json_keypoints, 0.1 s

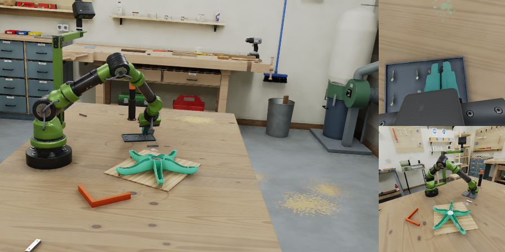R 329 364 27, -24 57 -79, 92 39 0, 6. Camera 527 -1404 626, 1 95 -30, 100 2 7
{"arm": {"points": [357.3, 296.1, 121.6, 316.8, 359.0, 26.9, 340.9, 369.1, 26.9]}}

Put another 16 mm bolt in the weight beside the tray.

{"arm": {"points": [355.8, 297.0, 139.6, 319.8, 357.7, 42.1, 338.3, 365.5, 42.2]}}
